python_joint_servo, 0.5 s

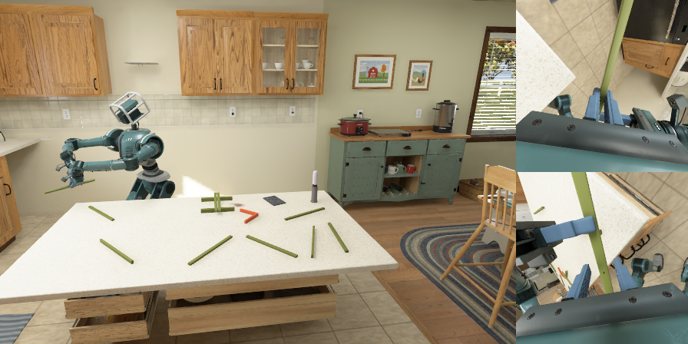R joints 85 40 -90 102 -68 49 -129, 455 -12 907, 0 70 -71, 0 -71 -70, 42. L joints 83 32 -88 83 -63 55 -140, 525 7 897, 0 -71 -71, 0 -71 71, 10. Torso joints 316. Base. Camera 1405 2114 1568, -78 -56 -29, -59 81 0
right.servo_j([1.489, 0.706, -1.578, 1.787, -1.186, 0.861, -2.243])
right.gripper.move(0.042)
left.servo_j([1.447, 0.553, -1.530, 1.449, -1.102, 0.952, -2.439])
left.gripper.move(0.010)
torso.move(0.316)
base.move(0.000, 0.000, 0.000)

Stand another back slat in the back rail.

right.servo_j([1.480, 0.686, -1.586, 1.781, -1.204, 0.843, -2.229])
right.gripper.move(0.002)
left.gripper.move(0.000)
